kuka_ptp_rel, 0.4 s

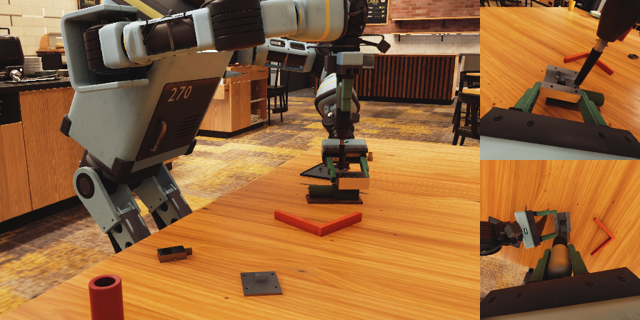R joints 126 7 -87 77 96 -96 38, 527 17 230, 0 -1 -100, 54 -84 1, 32. L joints 112 38 -120 102 -45 -6 -55, 543 41 52, 40 -79 -47, -89 -45 0, 70. Torso joints 389. Base. Camera 841 -1071 369, -46 85 -24, 88 48 -1

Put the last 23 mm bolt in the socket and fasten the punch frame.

R: PTP_REL {A1 -0.05, A2 -0.11, A3 0.02, A4 -0.57, A5 -0.10, A6 -0.05, A7 -0.45}
R: GRIP(0.0)
L: GRIP(59.7)
